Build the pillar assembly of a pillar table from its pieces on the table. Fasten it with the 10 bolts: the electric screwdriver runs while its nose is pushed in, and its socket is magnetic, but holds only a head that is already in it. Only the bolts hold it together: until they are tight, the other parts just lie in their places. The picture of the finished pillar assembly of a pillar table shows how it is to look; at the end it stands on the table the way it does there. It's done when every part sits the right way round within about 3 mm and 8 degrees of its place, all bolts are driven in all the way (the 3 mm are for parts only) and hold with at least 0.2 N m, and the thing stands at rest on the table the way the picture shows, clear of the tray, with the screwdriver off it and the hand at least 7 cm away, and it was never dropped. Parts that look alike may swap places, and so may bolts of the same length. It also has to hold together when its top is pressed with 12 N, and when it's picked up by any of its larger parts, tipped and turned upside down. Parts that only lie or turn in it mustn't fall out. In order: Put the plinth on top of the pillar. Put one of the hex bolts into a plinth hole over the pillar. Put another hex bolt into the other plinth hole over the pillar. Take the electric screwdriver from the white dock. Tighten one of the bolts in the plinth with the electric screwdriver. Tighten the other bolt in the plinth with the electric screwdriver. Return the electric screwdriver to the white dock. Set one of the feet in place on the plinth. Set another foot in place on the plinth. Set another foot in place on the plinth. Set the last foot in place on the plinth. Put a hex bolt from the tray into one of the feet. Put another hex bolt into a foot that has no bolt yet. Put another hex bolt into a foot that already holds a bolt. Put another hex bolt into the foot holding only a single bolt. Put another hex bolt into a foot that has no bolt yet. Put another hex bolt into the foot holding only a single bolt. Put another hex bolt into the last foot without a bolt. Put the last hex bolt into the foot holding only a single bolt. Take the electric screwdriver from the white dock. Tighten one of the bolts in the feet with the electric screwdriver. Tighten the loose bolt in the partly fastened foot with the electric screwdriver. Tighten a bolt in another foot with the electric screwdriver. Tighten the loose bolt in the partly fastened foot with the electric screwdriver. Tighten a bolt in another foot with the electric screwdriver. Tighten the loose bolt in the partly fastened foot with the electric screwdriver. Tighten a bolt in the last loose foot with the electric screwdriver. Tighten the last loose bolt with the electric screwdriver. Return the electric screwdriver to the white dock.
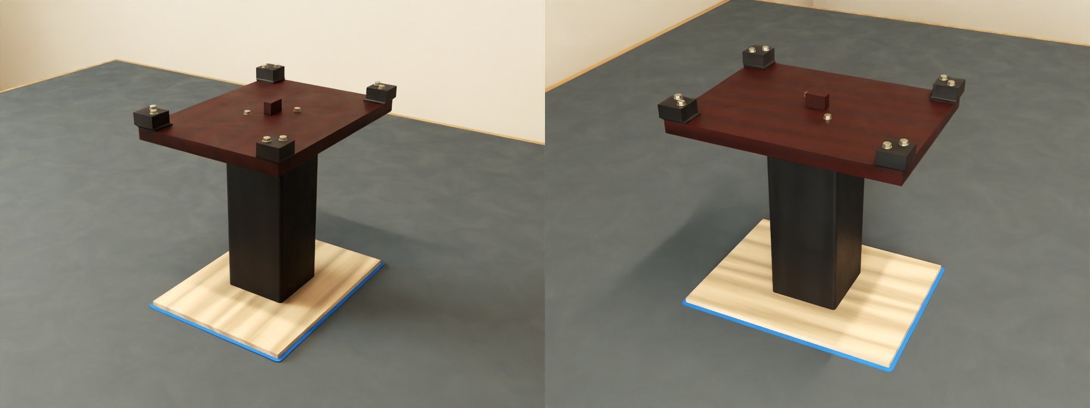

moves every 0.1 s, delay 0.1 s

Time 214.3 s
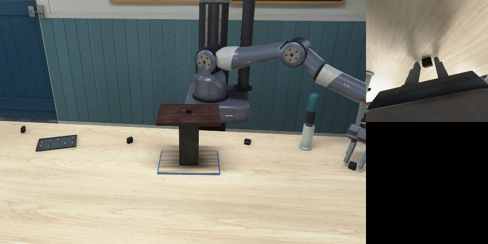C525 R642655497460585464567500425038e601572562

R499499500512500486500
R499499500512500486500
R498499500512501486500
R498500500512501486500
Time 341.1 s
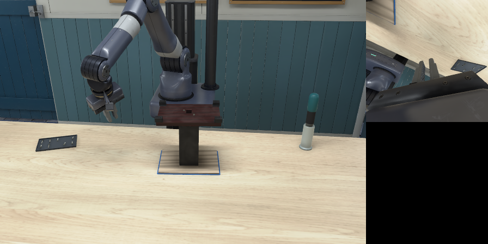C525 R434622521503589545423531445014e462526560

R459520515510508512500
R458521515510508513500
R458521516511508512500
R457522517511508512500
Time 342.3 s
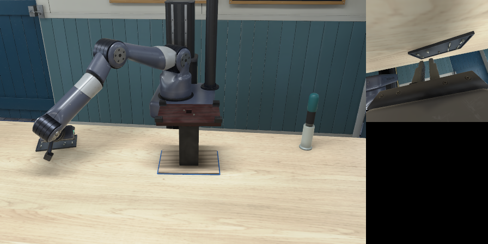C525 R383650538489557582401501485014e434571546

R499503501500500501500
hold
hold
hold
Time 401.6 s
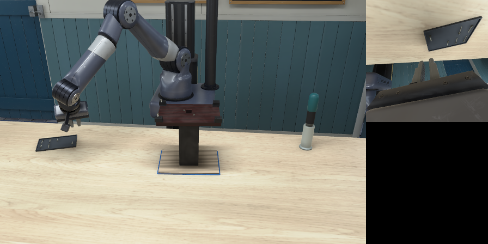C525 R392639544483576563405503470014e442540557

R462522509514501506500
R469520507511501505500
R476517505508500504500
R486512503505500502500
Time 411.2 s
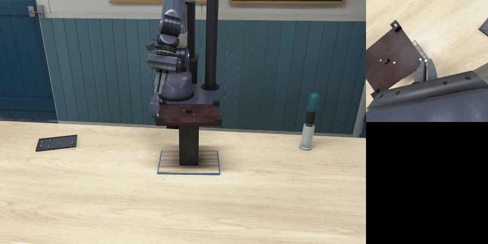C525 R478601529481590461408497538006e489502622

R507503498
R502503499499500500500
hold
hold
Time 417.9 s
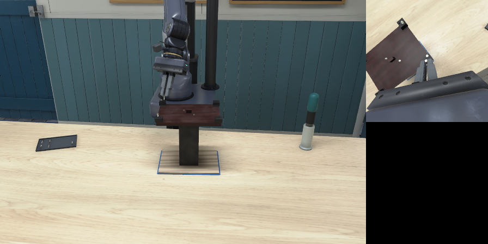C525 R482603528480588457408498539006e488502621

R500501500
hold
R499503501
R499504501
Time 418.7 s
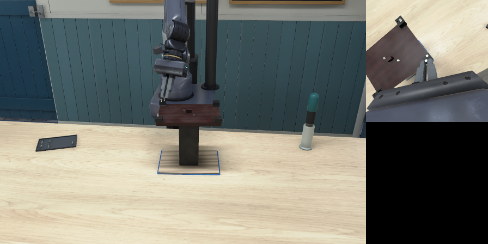C525 R482605528480588457408498539006e488502619

hold
hold
hold
hold
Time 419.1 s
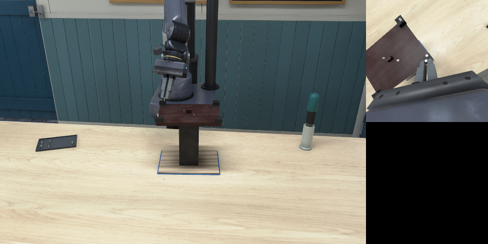C525 R482606528480588457408498539006e488502619

hold
hold
hold
hold
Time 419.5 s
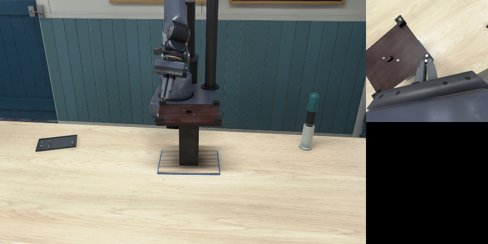C525 R482606528480588457408498539006e488502619

hold
hold
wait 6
R499500500500500500515
R499500500500500500506
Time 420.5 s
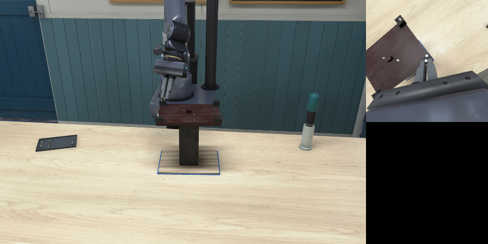C525 R482606528480588457408498539006e488502619

hold
hold
hold
hold
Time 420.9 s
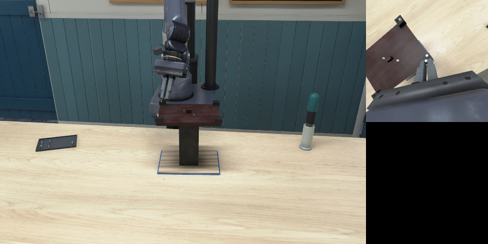C525 R482606528480588457408498539011e488502619

hold
hold
hold
hold
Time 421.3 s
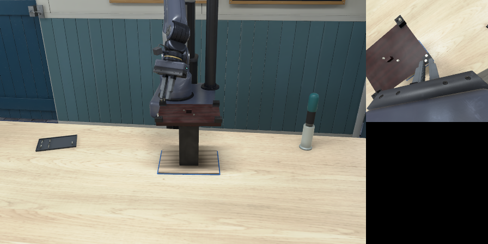C525 R482606528480588457408498539012e488502619

hold
hold
hold
hold
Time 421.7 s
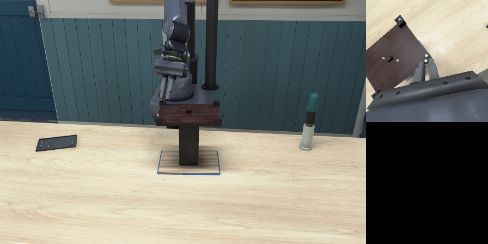C525 R482606528480588457408498539012e488502619

hold
hold
hold
hold
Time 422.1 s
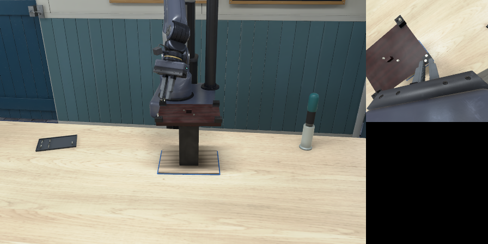C525 R482606528480588457408498539012e488502619

hold
hold
hold
hold
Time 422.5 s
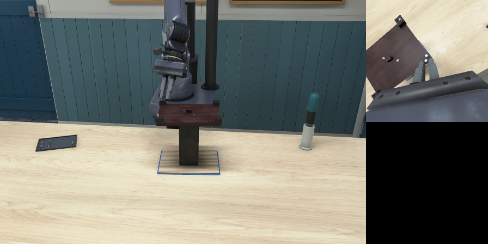C525 R482606528480588457408498539012e488502619

hold
hold
hold
hold
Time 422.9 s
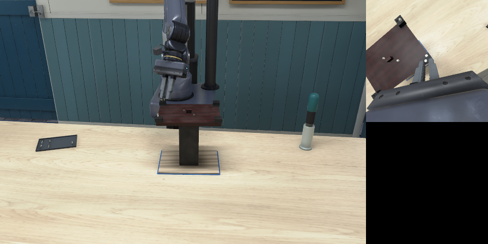C525 R482606528480588457408498539012e488502619

hold
hold
hold
hold
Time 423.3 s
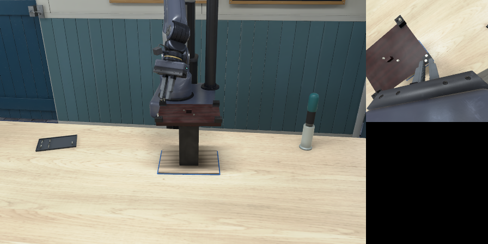C525 R482606528480588457408498539012e488502619

hold
hold
hold
hold
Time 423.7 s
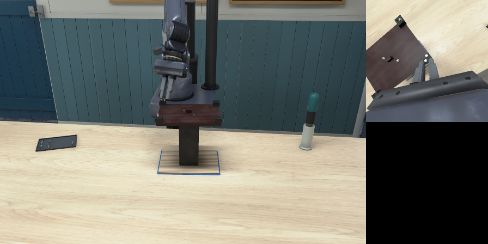C525 R482606528480588457408498539012e488502619

hold
hold
hold
hold
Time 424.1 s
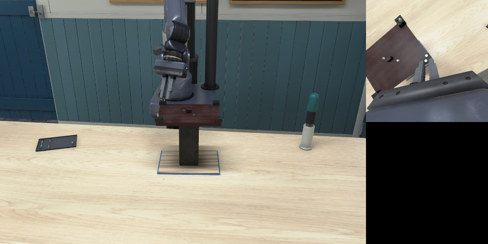C525 R482606528480588457408498539012e488502619

hold
hold
hold
hold
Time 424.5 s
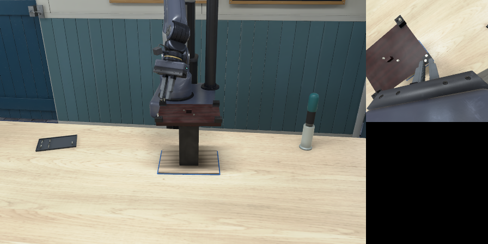C525 R482606528480588457408498539012e488502619

hold
hold
hold
hold
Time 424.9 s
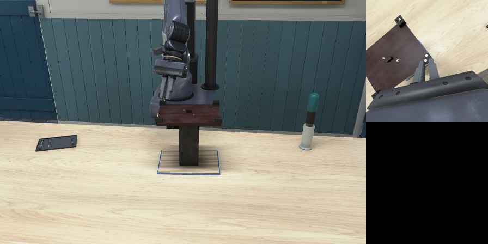C525 R482606528480588457408498539012e488502619

hold
hold
hold
hold
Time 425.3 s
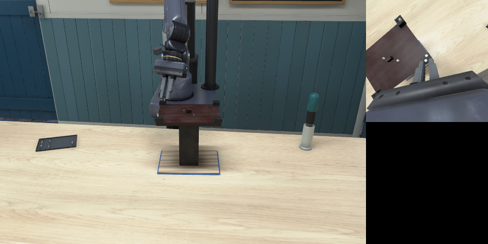C525 R482606528480588457408498539012e488502619

hold
hold
hold
hold
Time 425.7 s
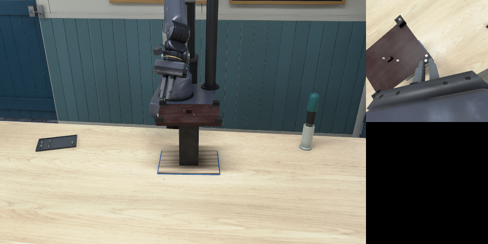C525 R482606528480588457408498539012e488502619

hold
hold
hold
hold
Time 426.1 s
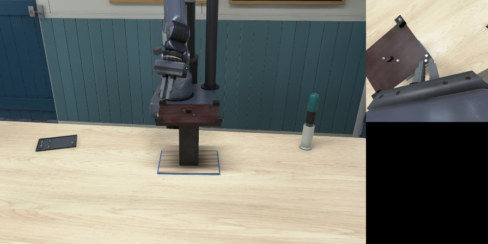C525 R482606528480588457408498539012e488502619

hold
hold
hold
hold
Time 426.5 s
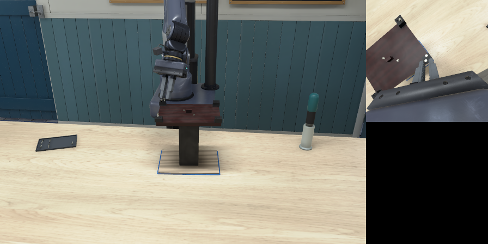C525 R482606528480588457408498539012e488502619

hold
hold
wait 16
R500499501
R500496501
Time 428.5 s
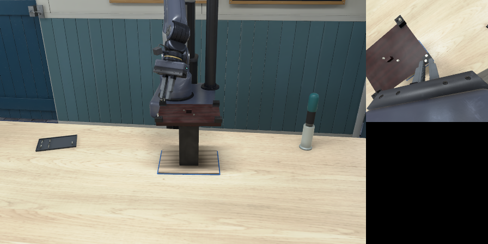C525 R482606528480588457408498539012e488502619

R500493501
R499489501500500499500
R495487502502499499500
R488489502506498499500
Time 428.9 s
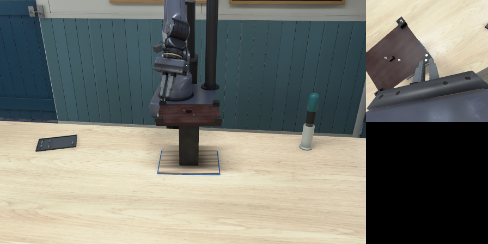C525 R482603529481588457408499539012e488502622

R479495502510497499507
R470503503513496498500
R464510504515496497500
R461516504517495498500
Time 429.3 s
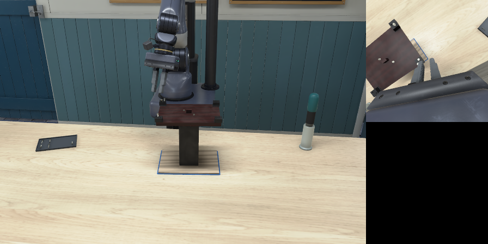C525 R474601530484594469406495535019e489502619

R460520504518495498500
R461521504518495498500
R461522505517495498500
R462523505517495498500
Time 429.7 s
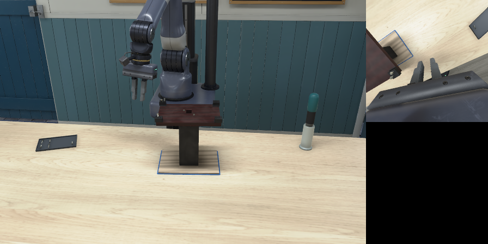C525 R456609532490599494404492526019e484503601

R462523505518495498500
R460524505518495498500
R459523506518495498500
R459522505518495498500
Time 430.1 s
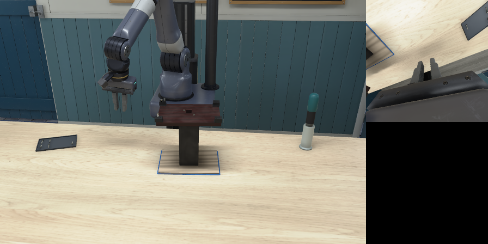C525 R439619534493598521402490516019e472510581

R459523505518494498500
R459524507517494498500
R461524507517495498500
R461525505518495498500
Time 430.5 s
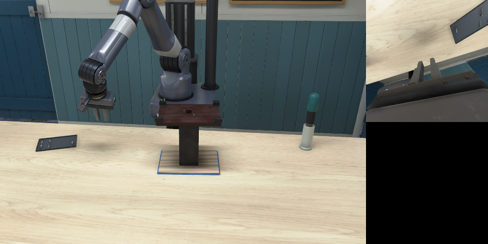C525 R421630536495589546401491505019e458523565

R461524503518494498500
R460523504517494498500
R459522505517495498500
R463521506516495498500
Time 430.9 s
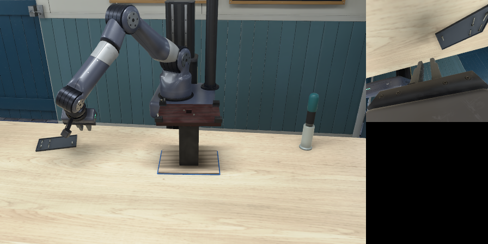C525 R404640538493574567400495495019e445544552

R471519505513495499500
R478517504510496500500
R486513503506498500500
R493509502503499500500
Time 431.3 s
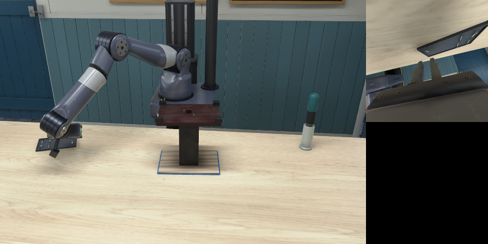C525 R390649540491558581401500489019e436564547

R498505501501499500500
hold
hold
hold
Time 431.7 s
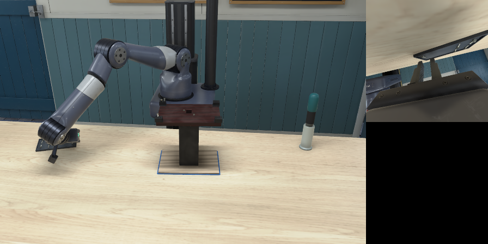C525 R388652540490556582401500488019e435569546

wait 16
R501500501
R500503502
R500506502
R500505502
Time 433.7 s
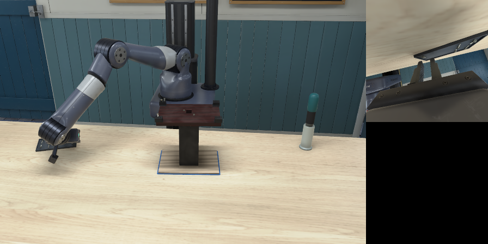C525 R388653541490556582401500488019e435569546

R501503501
R501501501
hold
R500499501500500500490
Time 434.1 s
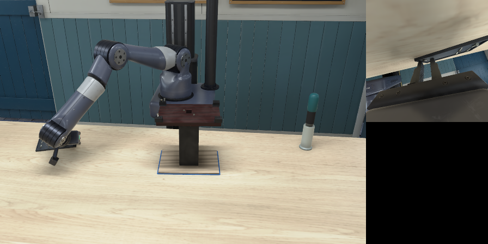C525 R388655541490556582401500488019e435570546

hold
hold
hold
hold
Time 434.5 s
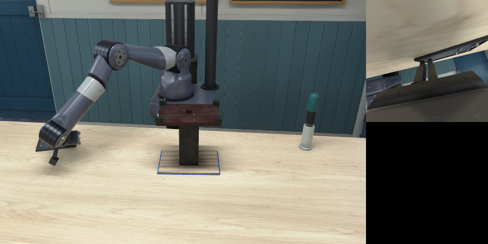C525 R388654541490556582401500488008e435570546

R501501501
R501502501
hold
R500500500
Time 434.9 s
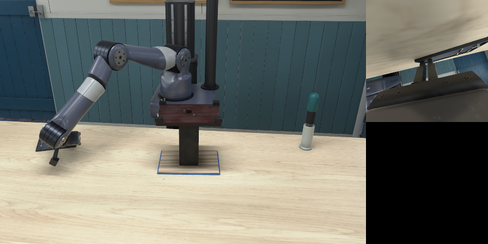C525 R388655541490556582401500488008e435571546

R500500500500500500492
hold
hold
hold
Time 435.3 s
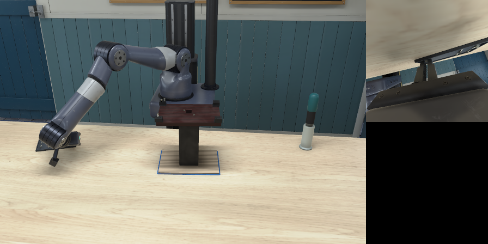C525 R388655541490556582401500488006e435571545

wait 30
R501497501
R501493501
R501488500499500501500
R503485500499501501500
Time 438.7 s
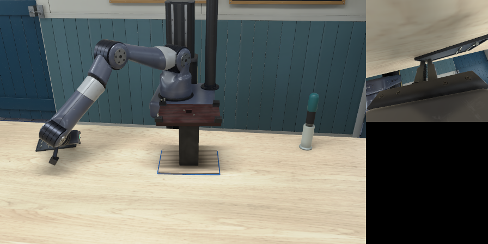C525 R388653541490556582401500488006e435570546

R508483497497504503500
R513481494495507505500
R519481490493509507500
R523482487492511509500
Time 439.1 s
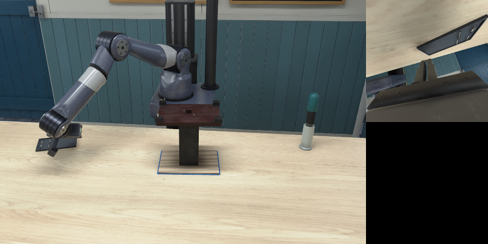C525 R392646539492560580400494495006e437563547

R527482486491512510500
R528483487491512509500
R528483487491512509500
R528482487490513510500
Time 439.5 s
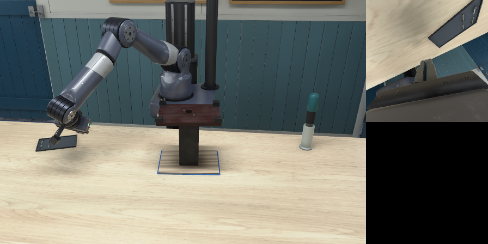C525 R404639532496569572403480514006e444551548

R528482486490513510500
R527484487491512509500
R527484486491512509500
R527484487490512510500
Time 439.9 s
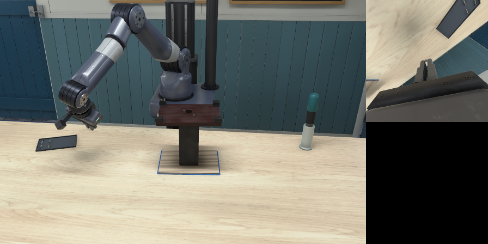C525 R416632526497579561412469536006e451540551

R528485487491512510500
R529485487491512509500
R528485487490512509500
R526485488490512510500
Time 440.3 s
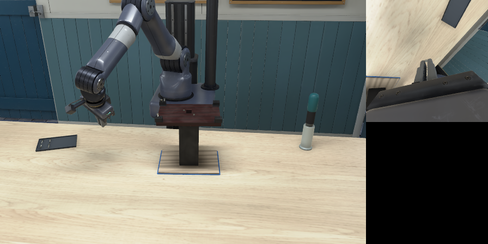C525 R429625519495587550425463556006e460531555

R526485487491512510500
R526484487491512509500
R527484487491512509500
R527484487491512509500
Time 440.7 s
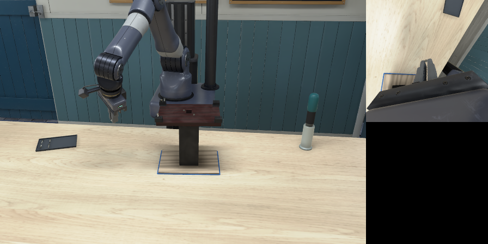C525 R440618513489592538443463573006e469523560

R527484487490512510500
R528483487490512510500
R527483487491512509500
R527483487491512509500
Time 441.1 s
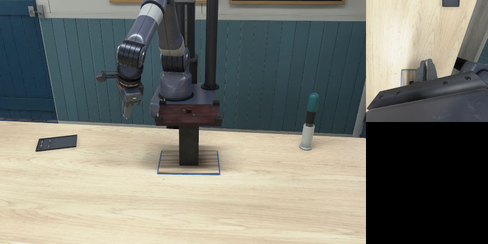C525 R453611507481594527464468587006e477518565

R525484487491512510500
R525485487490512510500
R525485486490512510500
R526485486491512509500
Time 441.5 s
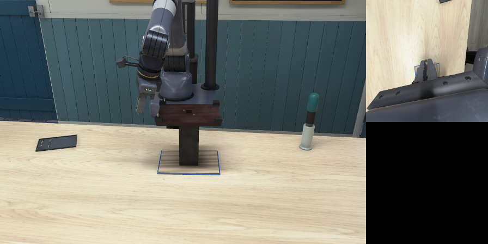C525 R464604501470594517485478596006e485515568

R526487486491512509500
R525489487491512510500
R525494488491511509500
R522499490492509508500
